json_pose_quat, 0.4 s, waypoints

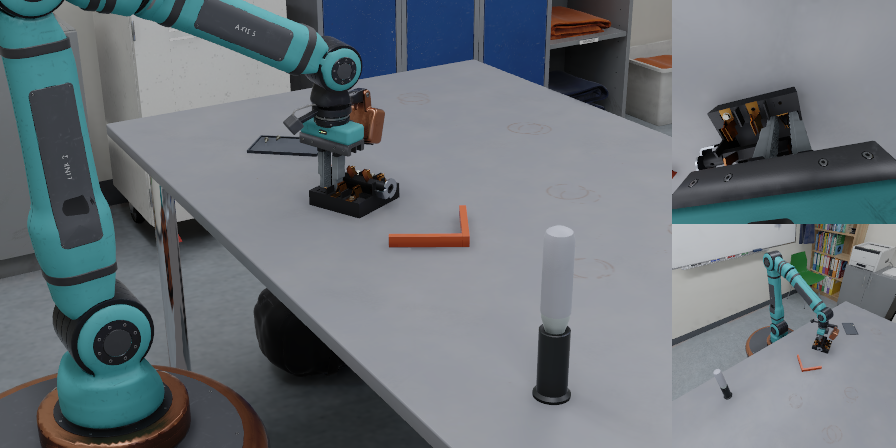R 451 -223 34, 0 5 -100, 16 99 5, 16. Base. Camera -1161 -1178 764, 79 47 -40, 49 -87 -3
{"arm": {"position": [0.451, -0.223, 0.034], "rotation": [0.000, 0.080, 0.997, 0.024], "gripper": 0.016}, "base": [0.000, 0.000, 0.000]}

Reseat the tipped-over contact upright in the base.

{}
